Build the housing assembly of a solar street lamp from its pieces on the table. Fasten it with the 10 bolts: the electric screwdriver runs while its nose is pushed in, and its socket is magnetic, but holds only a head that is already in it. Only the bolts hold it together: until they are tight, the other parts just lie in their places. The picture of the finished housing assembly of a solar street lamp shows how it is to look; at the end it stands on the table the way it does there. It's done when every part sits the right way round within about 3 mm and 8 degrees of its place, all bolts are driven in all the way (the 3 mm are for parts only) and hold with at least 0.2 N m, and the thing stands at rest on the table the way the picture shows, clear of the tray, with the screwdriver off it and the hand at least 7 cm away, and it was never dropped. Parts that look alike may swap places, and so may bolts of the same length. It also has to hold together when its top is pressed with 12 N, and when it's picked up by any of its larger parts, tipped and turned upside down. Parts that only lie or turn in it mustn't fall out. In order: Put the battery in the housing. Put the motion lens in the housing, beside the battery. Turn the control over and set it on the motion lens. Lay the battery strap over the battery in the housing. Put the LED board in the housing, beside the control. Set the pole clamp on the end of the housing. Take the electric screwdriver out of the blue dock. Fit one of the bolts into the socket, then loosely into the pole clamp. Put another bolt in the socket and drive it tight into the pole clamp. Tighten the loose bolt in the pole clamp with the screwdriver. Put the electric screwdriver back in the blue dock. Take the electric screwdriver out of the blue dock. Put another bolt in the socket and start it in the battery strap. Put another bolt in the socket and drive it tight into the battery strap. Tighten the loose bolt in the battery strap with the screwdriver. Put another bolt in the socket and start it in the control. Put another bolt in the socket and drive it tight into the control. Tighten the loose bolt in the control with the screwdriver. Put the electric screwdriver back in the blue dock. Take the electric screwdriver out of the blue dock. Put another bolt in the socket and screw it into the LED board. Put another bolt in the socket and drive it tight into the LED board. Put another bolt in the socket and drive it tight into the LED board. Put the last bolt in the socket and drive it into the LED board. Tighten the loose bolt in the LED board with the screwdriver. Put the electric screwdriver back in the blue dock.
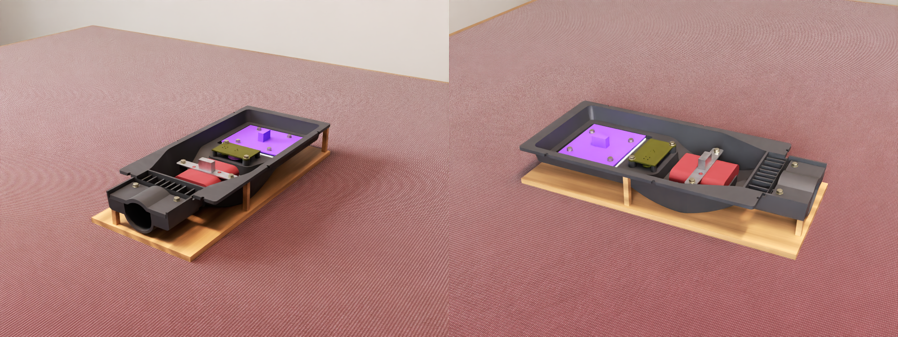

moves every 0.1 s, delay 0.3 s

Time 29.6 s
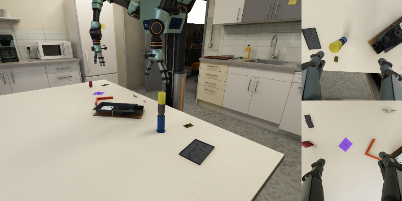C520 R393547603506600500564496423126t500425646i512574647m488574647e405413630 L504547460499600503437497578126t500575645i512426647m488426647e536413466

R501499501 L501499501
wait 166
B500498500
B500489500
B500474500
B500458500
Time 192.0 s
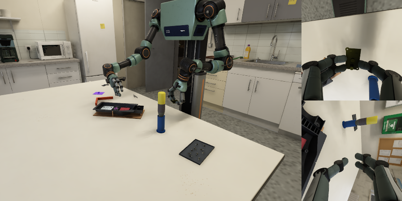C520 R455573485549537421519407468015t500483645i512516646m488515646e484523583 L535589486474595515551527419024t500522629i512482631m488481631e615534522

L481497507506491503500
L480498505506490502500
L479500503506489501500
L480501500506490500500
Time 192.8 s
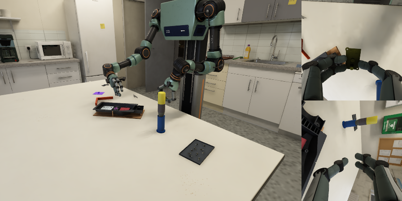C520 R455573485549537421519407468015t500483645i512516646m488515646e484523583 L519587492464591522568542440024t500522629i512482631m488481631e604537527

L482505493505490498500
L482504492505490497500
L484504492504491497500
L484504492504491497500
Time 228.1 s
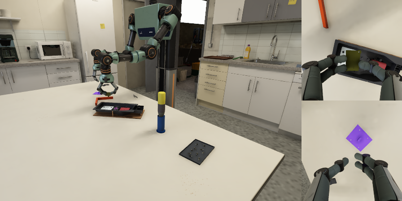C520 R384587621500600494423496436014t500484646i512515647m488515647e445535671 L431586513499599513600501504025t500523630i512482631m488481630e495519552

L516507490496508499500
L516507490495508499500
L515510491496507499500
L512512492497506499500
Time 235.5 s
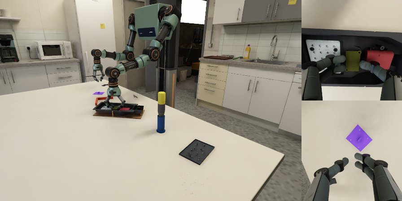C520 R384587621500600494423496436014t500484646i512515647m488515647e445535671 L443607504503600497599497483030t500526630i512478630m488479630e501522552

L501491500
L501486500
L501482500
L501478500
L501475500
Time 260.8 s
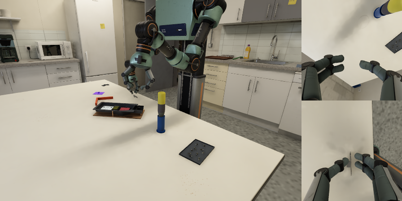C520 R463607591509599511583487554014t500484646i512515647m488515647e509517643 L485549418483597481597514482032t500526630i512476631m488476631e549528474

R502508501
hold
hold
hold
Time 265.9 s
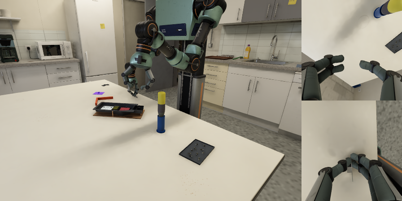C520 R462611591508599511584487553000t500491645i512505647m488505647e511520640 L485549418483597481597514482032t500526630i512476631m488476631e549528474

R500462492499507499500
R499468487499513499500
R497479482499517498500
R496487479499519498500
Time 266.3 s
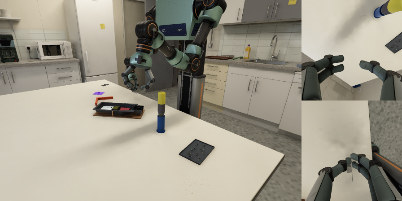C520 R462599590509599511585487551000t500491646i512505647m488505647e506515645 L485549418483597481597514482032t500526630i512476631m488476631e549528474

R496493479499520498500
R497494481499520498500
R498494482499520498500
R497493481499520498500
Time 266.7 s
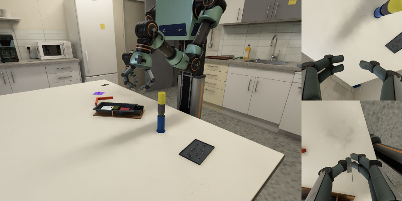C520 R461592584512599507593486533000t500491646i512505647m488505647e501514645 L485549418483597481597514482032t500526630i512476631m488476631e549528474

R497494480499520497500
R497495481500520497500
R497494480500520497500
R497493481500520497500
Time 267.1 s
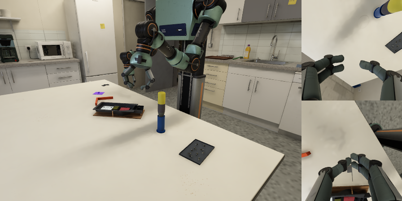C520 R460589575517599501599483502000t500491646i512505647m488505647e501520639 L485549418483597481597514482032t500526630i512476631m488476631e549528474

R497493480500520497500
R497494479500520496500
R497494479500520496500
R496494480501519496500
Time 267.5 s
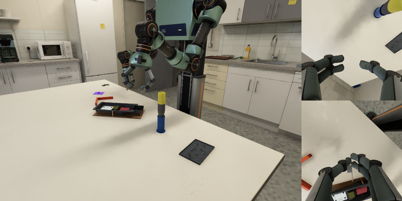C520 R459587568521598496595479477000t500491646i512505647m488505647e500525632 L485549418483597481597514482032t500526630i512476631m488476631e549528474

R495493481501519496500
R495493480501520496500
R496494481501520495500
R496494481501519495500
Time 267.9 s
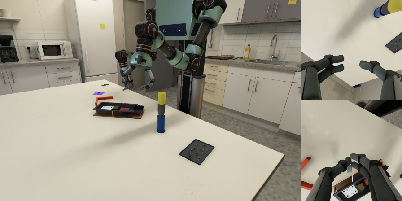C520 R458585559524597490584474452000t500491646i512505647m488505647e500530624 L485549418483597481597514482032t500526630i512476631m488476631e549528474

R496493481501519495500
R496493480501520495500
R497493480501520494500
R497494480502519494500
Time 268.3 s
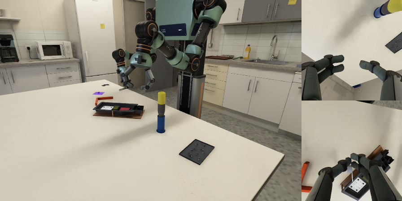C520 R456583551527595484565470430000t500491646i512505647m488505647e498533615 L485549418483597481597514482032t500526630i512476631m488476631e549528474

R496494480502519494500
R496494480502519494500
R496494480502519494500
R496493481502519494500
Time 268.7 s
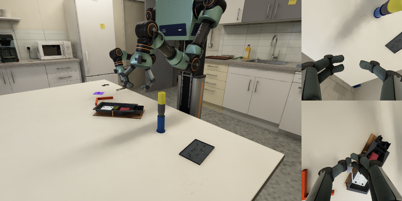C520 R455580542530593478541467415000t500491646i512505647m488505647e496535607 L485549418483597481597514482032t500526630i512476631m488476631e549528474

R496493480502519493500
R497493481502518493500
R497494480502519493500
R497494481502518493500
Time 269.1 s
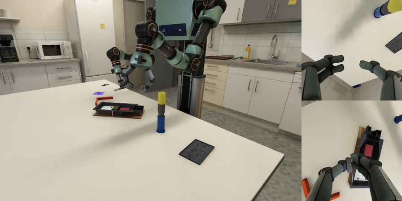C520 R453578533531591473513467406000t500491646i512505647m488505647e494536599 L485549418483597481597514482032t500526630i512476631m488476631e549528474

R497494481503518493500
R497493481503518492500
R497494481503518492500
R497494480503518492500
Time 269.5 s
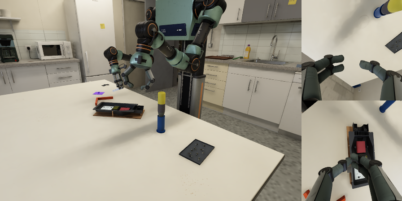C520 R451575524533589467485471406000t500491646i512505647m488505647e491536592 L485549418483597481597514482032t500526630i512476631m488476631e549528474

R496494480503518492500
R497494481503518492500
R496493480503518491500
R496493480504518491500
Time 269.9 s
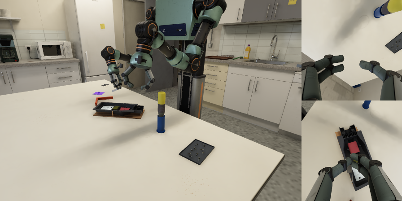C520 R449572514534586462455479413000t500491646i512505647m488505647e489536585 L485549418483597481597514482032t500526630i512476631m488476631e549528474

R496494480504518491500
R497495481504517491500
R497494481504517491500
R497494480504517491500
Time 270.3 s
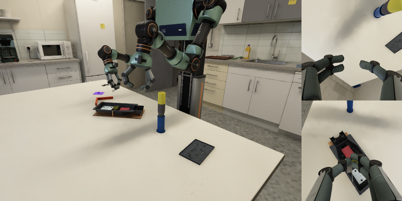C520 R447570505535584458432491427000t500491646i512505647m488505647e486535578 L485549418483597481597514482032t500526630i512476631m488476631e549528474

R497493480504518490500
R497493481504517490500
R496493481504516490500
R495494481504517490500
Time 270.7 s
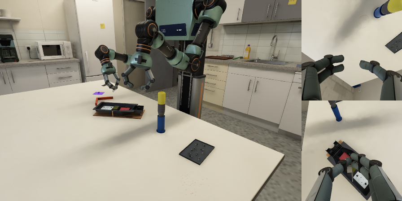C520 R445568496535582454416505446000t500491646i512505647m488505647e484533572 L485549418483597481597514482032t500526630i512476631m488476631e549528474

R496494481505517489500
R497494481505516489500
R497493480505516489500
R497493481505516489500
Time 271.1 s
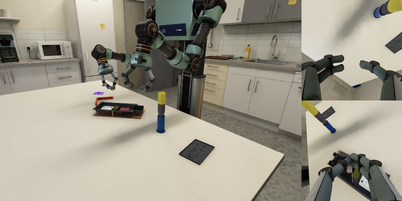C520 R443565488535579450408521468000t500491646i512505647m488505647e481530566 L485549418483597481597514482032t500526630i512476631m488476631e549528474

R497493481505516489500
R496494481505516489500
R496494481505516489500
R496494481505516489500
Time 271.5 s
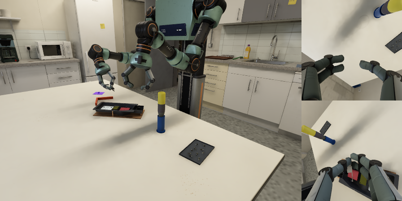C520 R441563480537577448408536488000t500491646i512505647m488505647e477527561 L485549418483597481597514482032t500526630i512476631m488476631e549528474

R497494480505515488500
R497494480505515488500
R496494480506515488500
R496494481506515488500
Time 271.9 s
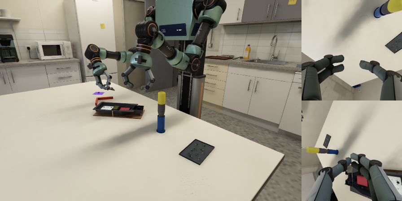C520 R439561471537575445416552514000t500491646i512505647m488505647e474523556 L485549418483597481597514482032t500526630i512476631m488476631e549528474

R496494481506514487500
R497494480506514487500
R497494482505513488500
R498494485504512490500
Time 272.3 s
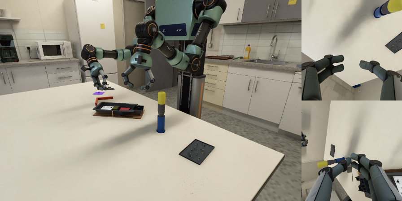C520 R437559463539573444429563533000t500491646i512505647m488505647e470518551 L485549418483597481597514482032t500526630i512476631m488476631e549528474

R498495489504509493500
R499496493503505495500
R500498498501502498500
hold
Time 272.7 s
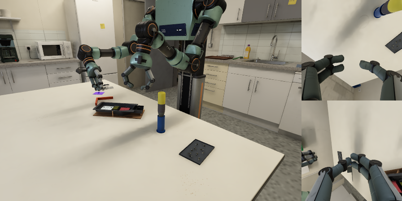C520 R435557455541570442449571549000t500491646i512505647m488505647e466512546 L485549418483597481597514482032t500526630i512476631m488476631e549528474

R501499501
hold
hold
hold
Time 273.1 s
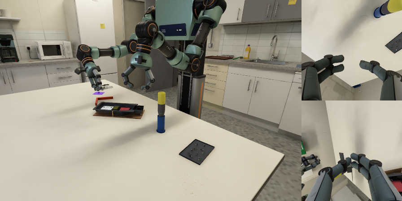C520 R434557453541570441455571553000t500491646i512505647m488505647e465510544 L485549418483597481597514482032t500526630i512476631m488476631e549528474

hold
B499496500
B497488500
B494478500
B491467500
B488457500
R499498506 B486449500
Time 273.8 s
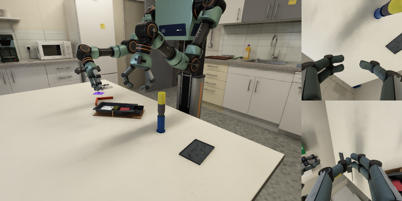C520 R434557454541570442454571553000t500491646i512505647m488505647e464510546 L485549419483597481597514482032t500526630i512476631m488476631e549528476

B484443499
B482436499
B481434500
B481432500
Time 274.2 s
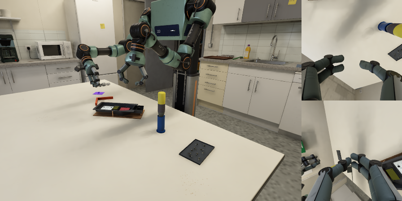C520 R427557470541570441454571553000t500491646i512505647m488505647e458510561 L478549435483597481597514482032t500526630i512476631m488476631e542528491

B481430500
B481431500
B481434500
B483439499
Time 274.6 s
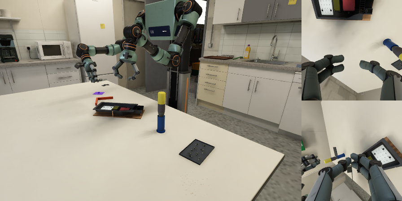C520 R414557499541570441454571553000t500491646i512505647m488505647e447510587 L465549464483597481597514482032t500526630i512476631m488476631e531528517

B485445499
B487453500
B489462500
B492471500
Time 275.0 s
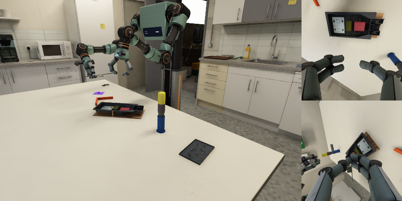C520 R403556525541570441455572553000t500491646i512505647m488505647e436510613 L454549490483597480597514482032t500526630i512476631m488476631e520528543

B495482500
B498492500
hold
hold
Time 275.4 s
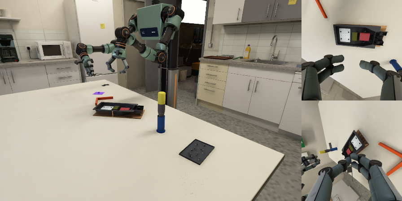C520 R397556539541570441455572553000t500491646i512505647m488505647e429510629 L448549505483597480597513482032t500526630i512476631m488476631e513528559

hold
hold
hold
hold
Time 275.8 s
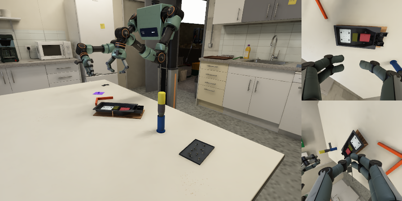C520 R397557539541570441455571553000t500491646i512505647m488505647e428510631 L448549504483597481597514482032t500526630i512476631m488476631e512528560

hold
hold
hold
hold
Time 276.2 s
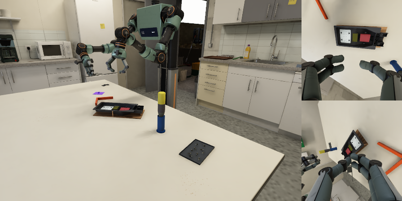C520 R397556540541570441455571553000t500491646i512505647m488505647e428510631 L448549505483597481597514482032t500526630i512476631m488476631e512528561

hold
hold
hold
hold
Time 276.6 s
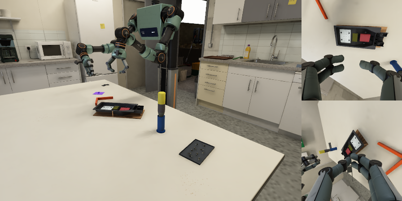C520 R397557540541570441455571553000t500491646i512505647m488505647e428510631 L448549505483597481597514482032t500526630i512476631m488476631e512528561

R502500499 L500500501501499500500t500494500i500505500m500505500
R506505494 L498500503502495502500
R509508489 L495501505504491503500i500505500m500505500
R510509490 L492503506507487504500t500501500i500501500m500501500
R507506493 L490503506508484505500t500501500
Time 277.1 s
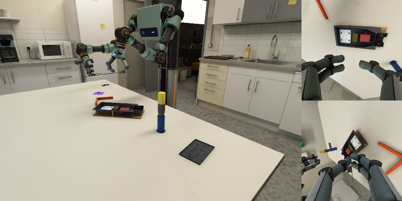C520 R397557539541570441455571553000t500491646i512505647m488505647e428510631 L448549505483597481598514483027t500523630i512478631m488478631e512528560

L490503506509483505500t500500499i500500499m500500499
L489503507509482505500
R501499502 L490502507509483504500i500501500m500501500
L490502508510483504500
